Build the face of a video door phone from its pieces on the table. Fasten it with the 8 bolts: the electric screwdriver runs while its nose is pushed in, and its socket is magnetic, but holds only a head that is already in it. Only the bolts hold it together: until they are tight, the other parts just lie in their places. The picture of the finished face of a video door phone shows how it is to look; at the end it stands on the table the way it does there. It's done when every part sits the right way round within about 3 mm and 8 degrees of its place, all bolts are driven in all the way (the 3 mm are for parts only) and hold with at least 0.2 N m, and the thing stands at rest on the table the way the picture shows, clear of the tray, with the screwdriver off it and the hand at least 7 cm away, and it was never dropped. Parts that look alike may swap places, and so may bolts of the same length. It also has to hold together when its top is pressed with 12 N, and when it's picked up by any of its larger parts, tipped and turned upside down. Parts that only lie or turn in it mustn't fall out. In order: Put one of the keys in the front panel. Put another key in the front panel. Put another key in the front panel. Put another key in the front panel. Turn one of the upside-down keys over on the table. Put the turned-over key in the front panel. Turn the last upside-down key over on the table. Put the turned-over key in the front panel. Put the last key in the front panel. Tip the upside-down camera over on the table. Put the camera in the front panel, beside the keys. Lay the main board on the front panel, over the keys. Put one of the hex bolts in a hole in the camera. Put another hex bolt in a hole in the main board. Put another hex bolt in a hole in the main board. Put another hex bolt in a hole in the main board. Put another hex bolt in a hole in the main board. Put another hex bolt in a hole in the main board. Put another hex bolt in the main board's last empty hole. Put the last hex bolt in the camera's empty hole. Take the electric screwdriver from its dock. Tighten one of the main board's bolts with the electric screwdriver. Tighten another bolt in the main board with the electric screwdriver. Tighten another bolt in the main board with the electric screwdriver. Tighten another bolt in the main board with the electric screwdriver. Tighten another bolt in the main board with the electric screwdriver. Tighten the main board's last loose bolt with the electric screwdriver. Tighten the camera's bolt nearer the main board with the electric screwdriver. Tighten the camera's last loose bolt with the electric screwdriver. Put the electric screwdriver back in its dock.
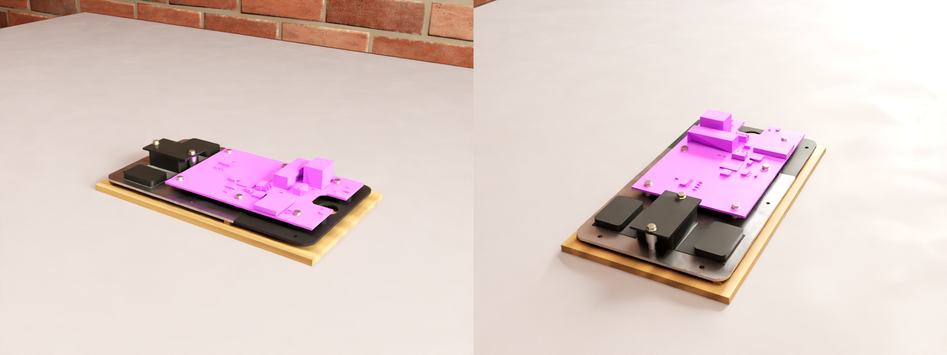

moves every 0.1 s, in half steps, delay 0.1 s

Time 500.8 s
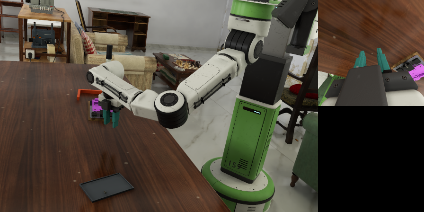C521 R469639541505599513411499545032e522587474

R510500398520468492500
R508500399523468493500
R509500397524468495500e579518465
R509500397526468496500
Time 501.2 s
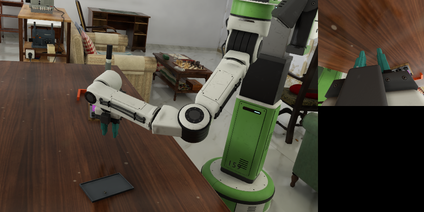C521 R471639519506595529402499522032e540592464

R509500397529468497500
R508500399530468499500
R508500399530468500500
R508500399534468503500e550514495
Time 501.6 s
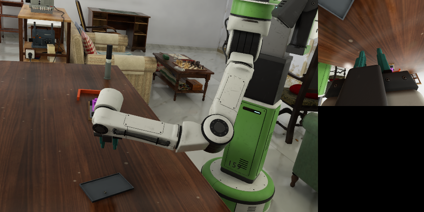C521 R473639497498587549400499498032e555596459

R507502397535468505500
R506506398535470507500
R506514404537470511500
R508522410535470511500
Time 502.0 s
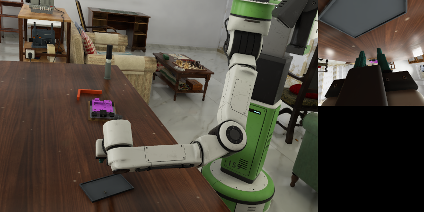C521 R474639476482571568403499475032e564599459

R507528422531474511500
R504526438526480511500
R505522459518486508500
R503514475509492505500
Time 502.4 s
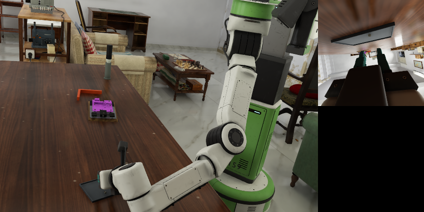C521 R476644458462551577410499457032e563601461

R500506489503496501500
hold
hold
hold
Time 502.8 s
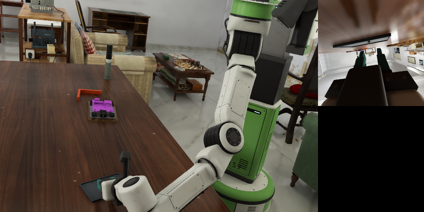C521 R476646455458547578412499453032e562600461

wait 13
R500500500500500500480
R500502500
R500506500
R500510500500502500500
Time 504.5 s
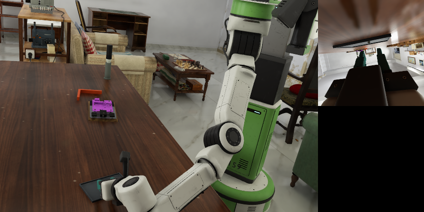C521 R476646455458547578412499453031e562600461

R501512502
R498512501
R500514500
R500512500
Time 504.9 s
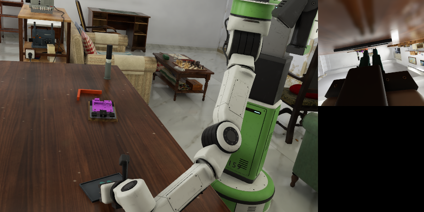C521 R476649455459547578411499454012e560600461

R500510500
R500508500
R500506500
R500506500
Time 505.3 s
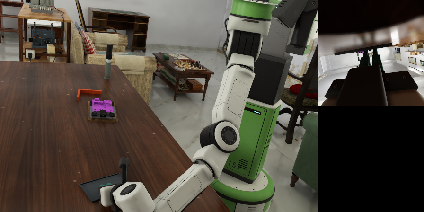C521 R476651455459547578411499454012e559600462

hold
hold
hold
hold
hold
hold
R500502500
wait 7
R501502502500500500488
hold
hold
hold
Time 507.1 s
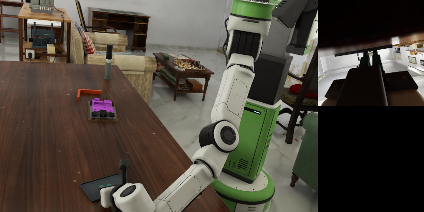C521 R476652455459547578411499454012e558600462

hold
hold
hold
hold
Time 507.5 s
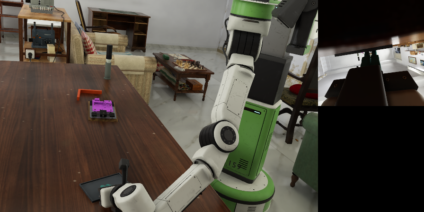C521 R476652455459547578411499454006e558600462

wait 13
R500500500
R500494500
R499482507497502499500
R498468516492504497500
R496460532486508493500e534504493
R494456548479512491500
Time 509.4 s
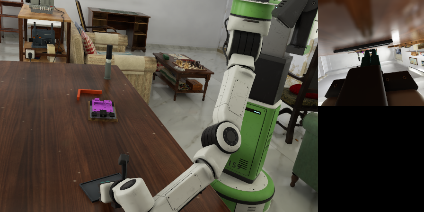C521 R476648457461549577411499455006e561601462

R491458567471516488500
R489464583464520487500
R488476592462522487500
R488486596460522488500
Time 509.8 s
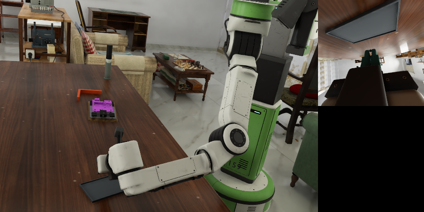C521 R474640470474568569406499466006e565600460

R487494599463524489500e464476491
R485498599464524491500
R485498599465524495500
R486498601466524497500
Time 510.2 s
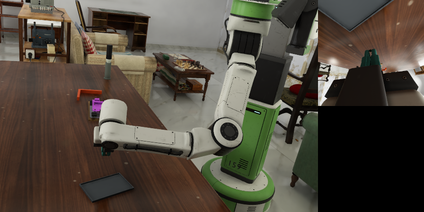C521 R471639490490586550402499482006e558596458

R487498600469524498500
R487498599471524499500
R487498599474524500500e416470526
R486498601475524502500
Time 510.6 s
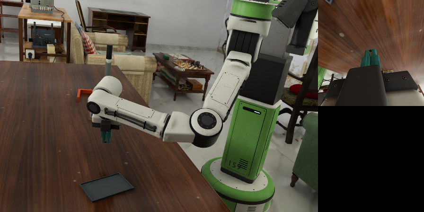C521 R468639512499596529400499500006e543592461

R484498602476524504500
R484498604477524503500
R486498601480524504500
R484500602481524506500e421474571
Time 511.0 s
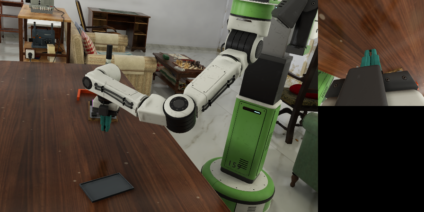C521 R464638533502599511402500518006e524586471

R486500601483524505500
R486500603485524506500
R486500603486524508500
R487500605486524508500e445474596
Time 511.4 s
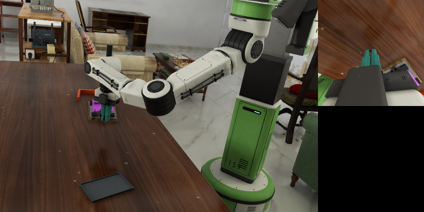C521 R461639552500600499406500534006e508581488

R485500606488526507500
R485500606490526506500
R484504604490524506500
R484508604490524508500
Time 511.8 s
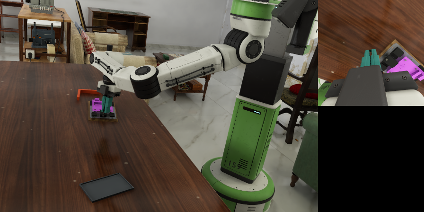C521 R458639577493599489415500552006e498576509

R486512597490524508500e484478602
R489514584492520508500
R494512563496516506500
R495510541498510505500
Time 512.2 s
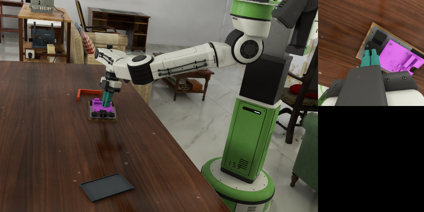C521 R455641595487598484424500565006e494572532

R497506523499506503500
hold
hold
hold
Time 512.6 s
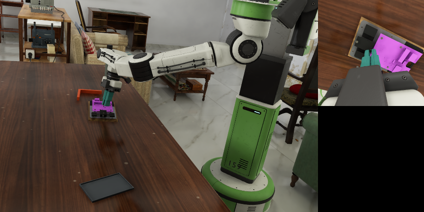C521 R454643603483597483428500570006e494572538

R500500500
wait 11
R500504500
R500508500
R500514500
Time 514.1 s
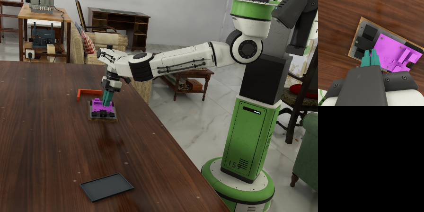C521 R454643603483597483428500570006e495572538

R498518501
R498518501
R500512500
R500506500
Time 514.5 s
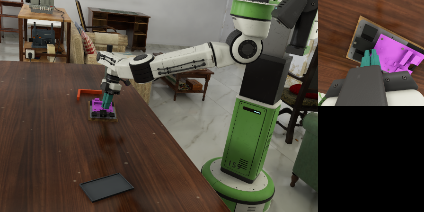C521 R453647603483597483428500570006e495574539

R500506500
hold
R500504500
hold
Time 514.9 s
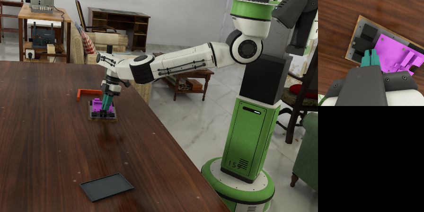C521 R453648603483597483428500570006e496574539

hold
hold
hold
hold
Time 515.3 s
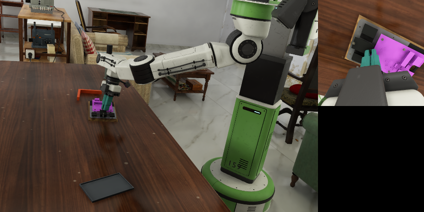C521 R453648603483597483428500570006e496574539

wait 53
R500500500500500500514
R500500500500500500504
hold
hold
hold
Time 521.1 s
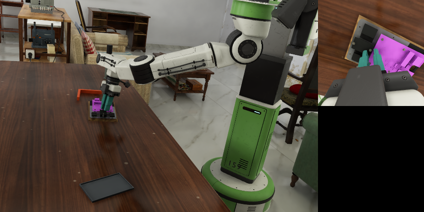C521 R453649603483597483428500570020e496574539

hold
hold
R500498500
R501496502
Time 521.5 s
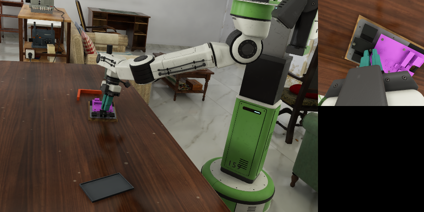C521 R453649603483597483428500570010e496574539

R503490501
R503482501
R503468501
R503454503e490474498
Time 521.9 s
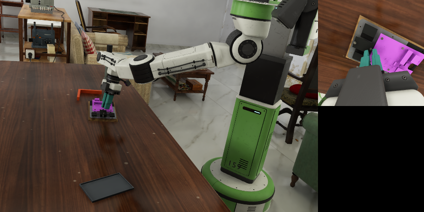C521 R454646603483597483428500570010e495574539

R502438504
R501424502
R503414501
R500406500e484452493
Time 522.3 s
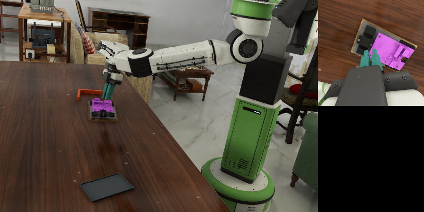C521 R454632604483597483428499570010e493568537

R500402500
R500400500
R500402500
R500402500e490440502
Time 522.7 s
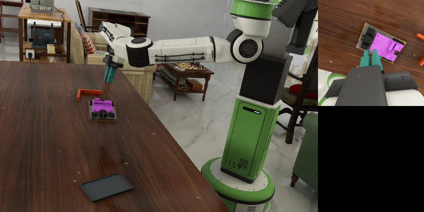C521 R454611604483597483428499570010e490558536

R501410502e490426502
R500424500e492422501
R500444500e496440500
R500460500
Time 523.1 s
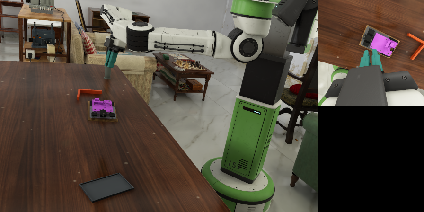C521 R454593604483597483428499570010e488544536

R500480500
hold
hold
hold
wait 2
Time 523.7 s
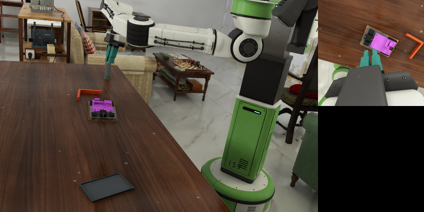C521 R454589604483597483428500570010e488539536

B499499500
R502498499 B496497500
B493495500
B491493500
B488490500
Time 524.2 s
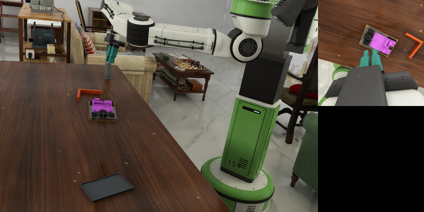C521 R454589606483597483428500570010e488539538

B484488500
B481486500
B478484500
R498500501 B475481500
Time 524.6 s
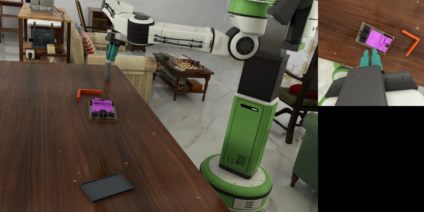C521 R454589615483597483428500570010e488539546

B473479500
B470478500
B468476500
B466474500
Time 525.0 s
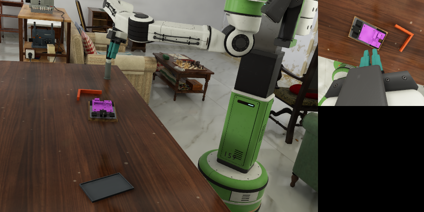C521 R453589629483597483428500570010e487539561

B464473500
B463472501
B461470501
B460469500
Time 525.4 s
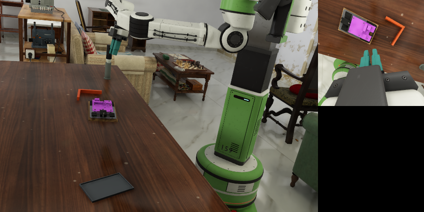C521 R453589649483597483428500570010e487539581

B459469500
B458469500
B457468500
B457467500
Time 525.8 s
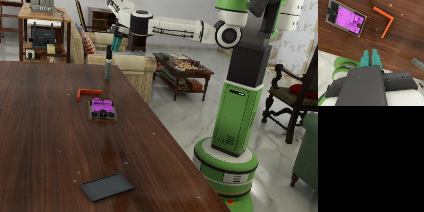C521 R452589672483597483428500570010e486539604

B457468500
B458468500
B458468500
B458469500
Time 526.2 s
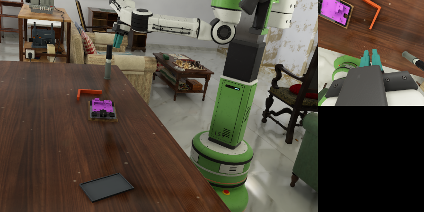C521 R451589695483597483428500570010e485539627

B459469500
B461470500
B463471500
B464473500
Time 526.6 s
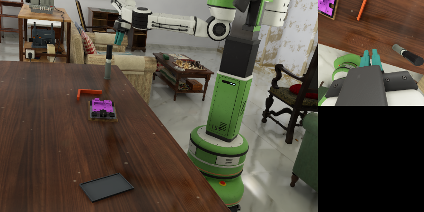C521 R450589718483597483428500570010e484539650

B465474501
B467475500
B470477500
B472479500
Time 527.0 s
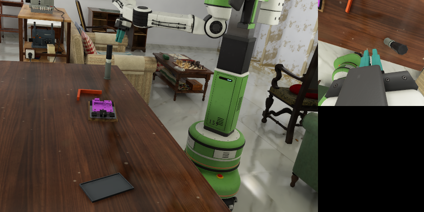C521 R450589737483597483428500569010e484539669

B474481500
B477483500
B480485500
B483487500
